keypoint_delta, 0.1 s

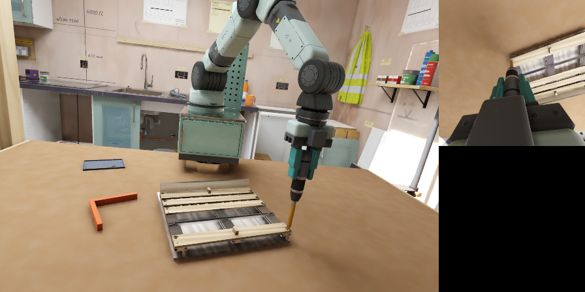R 219 208 569, 0 100 0, -98 0 -17, 31. Camera 1160, 3 27 96, 99 -11 0

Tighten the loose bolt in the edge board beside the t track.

R500500498471500494531500505
